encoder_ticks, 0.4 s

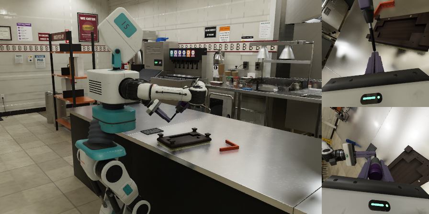R joints 84 49 -81 96 -61 63 14, 489 -75 211, 0 70 -71, 43 -64 -64, 33. L joints 67 47 -88 125 -148 50 19, 484 35 111, 57 -50 -65, -82 -41 -40, 2. Torso joints 329. Base. Camera -669 -1424 588, 58 79 -20, 80 -60 0
3000,2600,1127,3136,1355,2767,2212,33,2810,2581,1045,3466,367,2616,2267,2,329,0,0,2048

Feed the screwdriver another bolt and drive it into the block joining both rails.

3034,2603,1068,3137,1386,2736,2353,0,2798,2580,1046,3463,355,2612,2267,0,334,0,0,2048
